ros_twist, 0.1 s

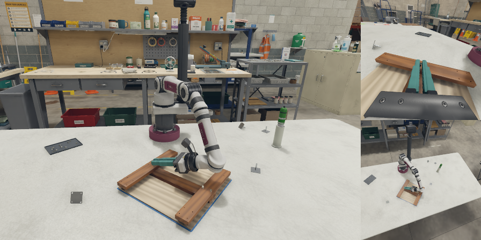R 359 -57 818, -49 -84 -25, -87 50 1, 6. Camera 1093 -66 1278, -92 13 -36, 13 99 2

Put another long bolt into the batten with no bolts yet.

twist: {linear: {x: 0.000, y: 0.000, z: -0.015}, angular: {x: 0.00, y: 0.00, z: 0.00}}
gripper: {position: 0.000}
